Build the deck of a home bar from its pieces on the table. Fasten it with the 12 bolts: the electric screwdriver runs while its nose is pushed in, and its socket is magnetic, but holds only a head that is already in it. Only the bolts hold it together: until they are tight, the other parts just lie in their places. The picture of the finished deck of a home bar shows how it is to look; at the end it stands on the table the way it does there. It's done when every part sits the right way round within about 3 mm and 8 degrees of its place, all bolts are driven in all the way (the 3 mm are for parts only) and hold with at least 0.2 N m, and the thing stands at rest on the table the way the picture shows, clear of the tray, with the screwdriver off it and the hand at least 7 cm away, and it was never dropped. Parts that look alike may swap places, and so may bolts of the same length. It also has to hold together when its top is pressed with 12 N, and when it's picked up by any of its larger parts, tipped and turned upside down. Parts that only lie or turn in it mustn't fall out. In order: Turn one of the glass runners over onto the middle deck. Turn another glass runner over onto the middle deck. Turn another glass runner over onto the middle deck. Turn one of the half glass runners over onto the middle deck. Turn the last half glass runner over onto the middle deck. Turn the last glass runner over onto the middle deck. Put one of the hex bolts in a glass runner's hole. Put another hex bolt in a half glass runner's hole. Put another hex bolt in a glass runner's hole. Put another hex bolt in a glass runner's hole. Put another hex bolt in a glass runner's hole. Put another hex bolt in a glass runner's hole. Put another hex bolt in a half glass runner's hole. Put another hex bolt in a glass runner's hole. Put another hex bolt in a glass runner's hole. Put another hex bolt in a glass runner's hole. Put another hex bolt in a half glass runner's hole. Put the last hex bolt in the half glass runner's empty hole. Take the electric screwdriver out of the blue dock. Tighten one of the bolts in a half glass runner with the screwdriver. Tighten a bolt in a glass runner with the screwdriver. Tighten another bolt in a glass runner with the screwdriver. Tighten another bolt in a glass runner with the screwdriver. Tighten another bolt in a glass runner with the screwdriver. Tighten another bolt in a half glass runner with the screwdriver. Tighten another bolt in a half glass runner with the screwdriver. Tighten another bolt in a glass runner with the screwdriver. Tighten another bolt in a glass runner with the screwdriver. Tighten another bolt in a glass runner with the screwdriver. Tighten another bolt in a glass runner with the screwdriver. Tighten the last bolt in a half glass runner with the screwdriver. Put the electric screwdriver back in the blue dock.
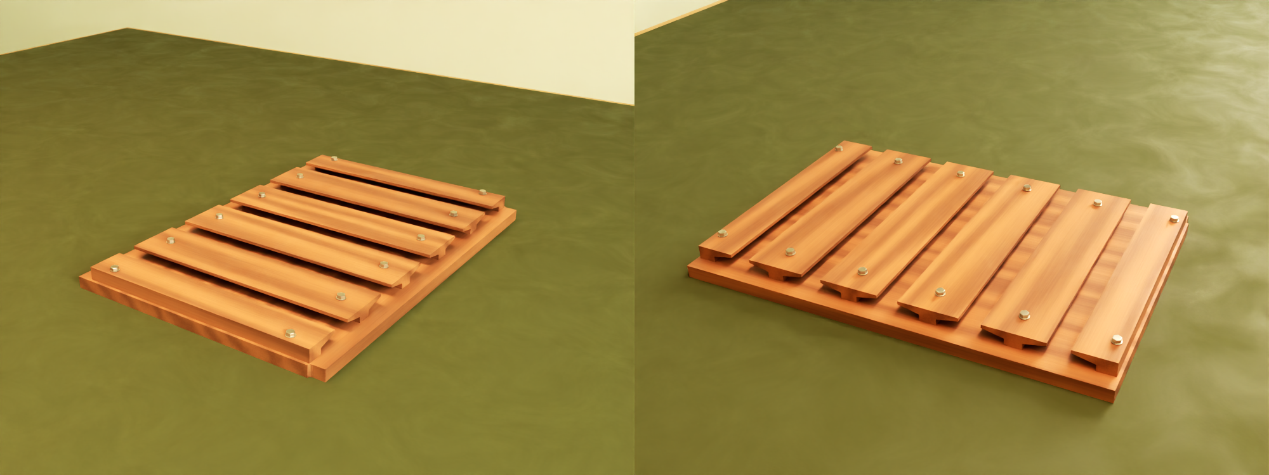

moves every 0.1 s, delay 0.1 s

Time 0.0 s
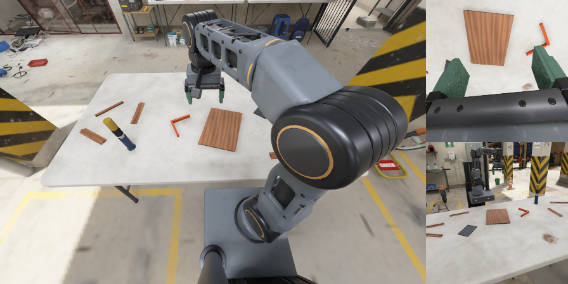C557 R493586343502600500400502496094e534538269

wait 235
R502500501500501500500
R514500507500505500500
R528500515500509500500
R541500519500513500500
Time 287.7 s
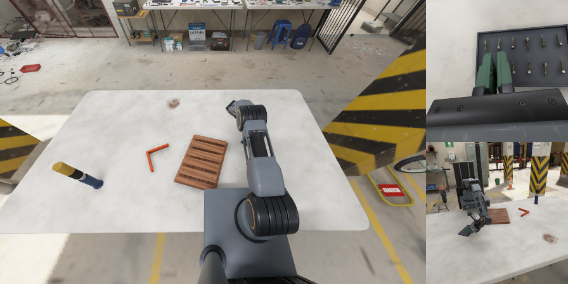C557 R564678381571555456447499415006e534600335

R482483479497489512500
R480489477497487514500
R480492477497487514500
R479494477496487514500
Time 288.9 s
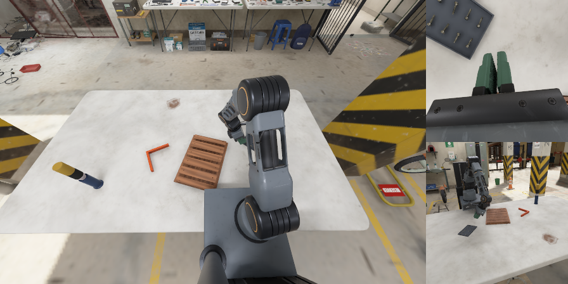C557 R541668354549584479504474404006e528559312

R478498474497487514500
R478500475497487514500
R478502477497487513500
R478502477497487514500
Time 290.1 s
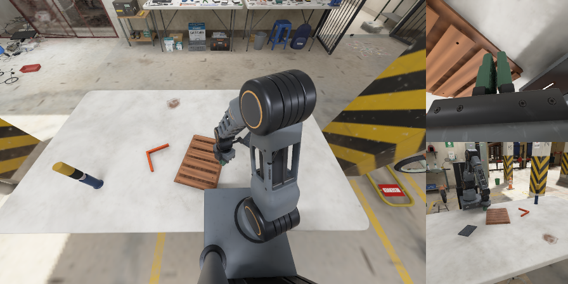C557 R513669322504598481570484430006e526546293

R476509475497487514500
R481511480497489512500
R486513486497492509500
R492513492498496505500
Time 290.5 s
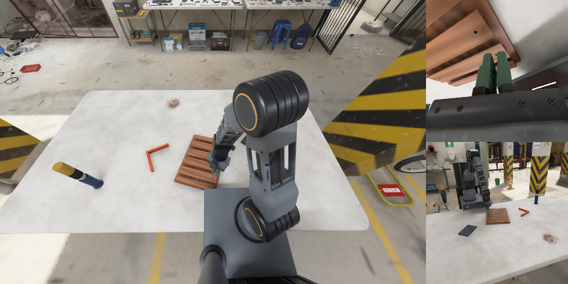C557 R502673311488596475584497447006e523547293

R497512496
R500507499500500501500
hold
hold
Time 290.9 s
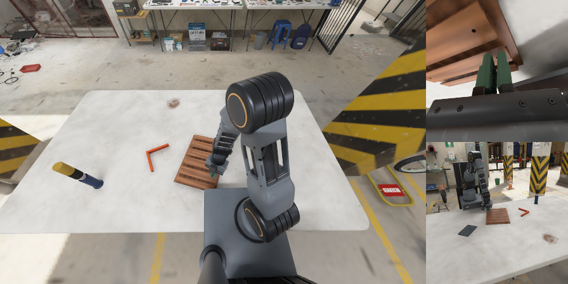C557 R500677309484595473586500450006e521550297

R500500501
hold
R500500500
hold
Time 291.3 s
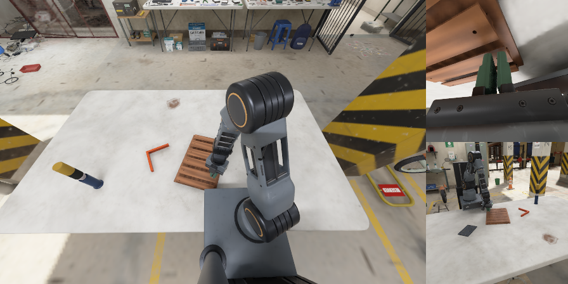C557 R500677309484595473586500450006e521550298

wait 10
R500501500
R500502501
R500502502
R500502501
R501502500
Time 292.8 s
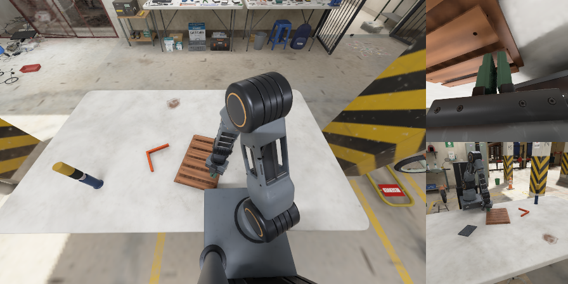C557 R500678309484595473586500450006e521550298

R501502500
R501502500
R500502501
R500502501
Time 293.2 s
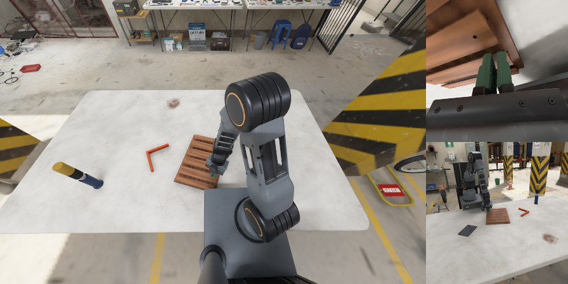C557 R501679310484595473586500450006e520551299

R500502500
R500502500500500500514
R500501500500500500504
hold
